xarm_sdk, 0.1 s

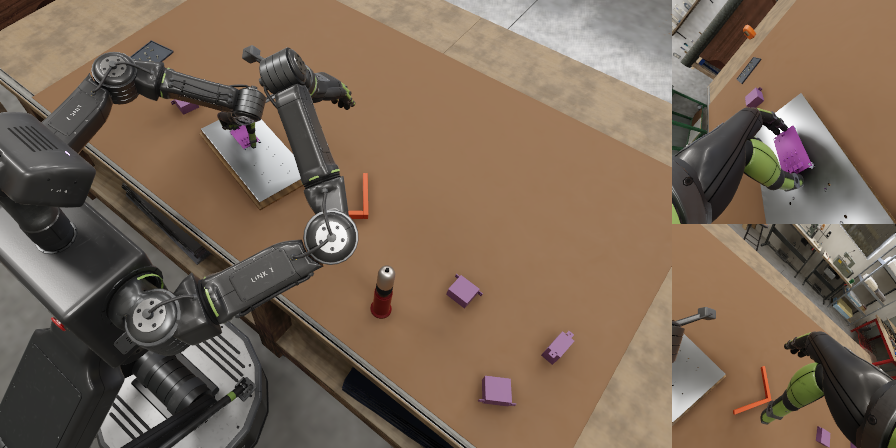R 557 -129 1055, 0 0 -100, 100 0 0, 96, tips 15 -12 123, 21 106 124, 4 106 125, -13 107 122, -28 104 102. L 561 151 805, -1 1 -100, -26 -97 0, 74, tips 15 -2 125, 24 -90 126, 6 -92 125, -10 -43 57, -22 -41 52. Base. Camera -32 -666 1863, 42 35 -84, 64 -77 0
right.set_servo_cartesian([556.9, -128.8, 1055.5, -179.8, -0.1, 90.0])
right.set_gripper_position(850)
right.move_thumb(14.9, -11.9, 123.1)
right.move_index(21.1, 105.6, 124.2)
right.move_middle(3.9, 106.2, 125.3)
right.move_ring(-12.6, 106.7, 121.6)
right.move_little(-28.2, 104.4, 102.2)
left.set_servo_cartesian([561.4, 151.3, 805.1, -179.7, 0.4, -14.9])
left.set_gripper_position(654)
left.move_thumb(15.0, -2.3, 124.7)
left.move_index(23.7, -90.2, 125.7)
left.move_middle(6.1, -92.1, 125.3)
left.move_ring(-9.9, -42.6, 57.3)
left.move_little(-22.0, -41.2, 51.6)
base.move(0.0, 0.0, 0.0)

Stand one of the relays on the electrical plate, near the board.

right.set_servo_cartesian([557.0, -128.8, 1055.4, -179.8, 0.0, 90.0])
left.set_servo_cartesian([561.8, 151.7, 810.0, -179.7, 0.4, -14.9])
left.set_gripper_position(695)
left.move_thumb(15.1, -0.1, 124.7)
left.move_index(23.7, -93.3, 125.7)
left.move_middle(6.1, -94.4, 125.3)
left.move_ring(-9.9, -41.0, 59.8)
left.move_little(-22.0, -40.2, 55.4)
base.move(-0.1, 0.0, 0.0)
